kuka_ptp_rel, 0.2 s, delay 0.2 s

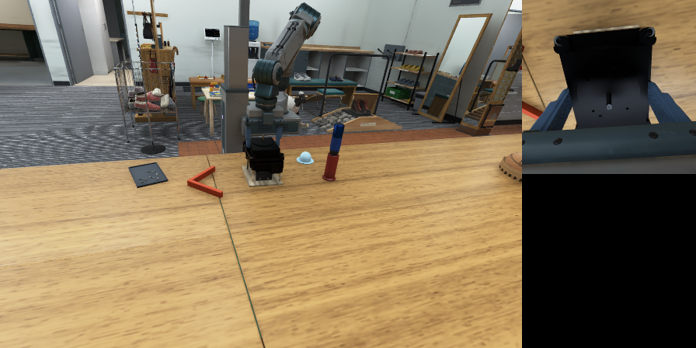R joints 87 45 -40 86 31 60 -41, -156 -532 125, 0 0 -100, 100 -5 0, 90. Torso joints 453. Base. Camera -413 -1338 458, 27 84 -47, 96 -27 6

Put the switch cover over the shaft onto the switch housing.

PTP_REL {A1 0.19, A2 0.46, A3 0.26, A4 0.02, A5 0.23, A6 -0.44, A7 -0.12}
GRIP(79.9)
